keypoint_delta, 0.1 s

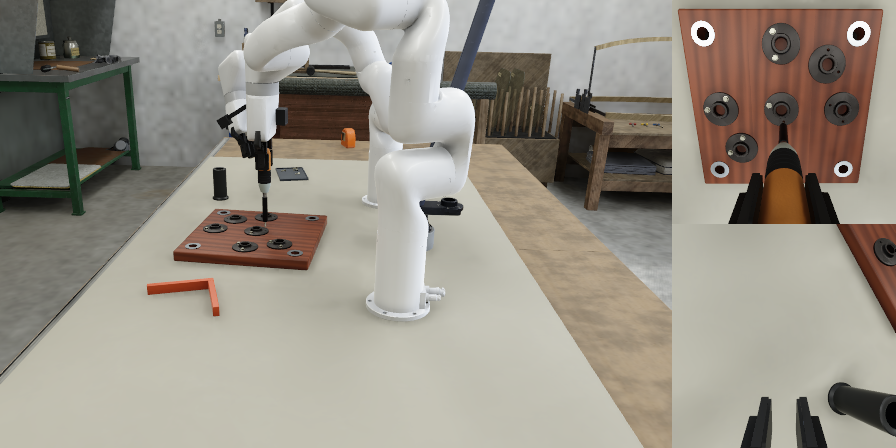R -262 438 1857, 25 87 -43, -54 -24 -80, 18. L -163 353 1415, 0 100 1, 13 -1 99, 31. Camera 565, 1 34 94, 100 -2 0

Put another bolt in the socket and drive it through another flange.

R521501521480514526488515521 L500504500499500489501500511
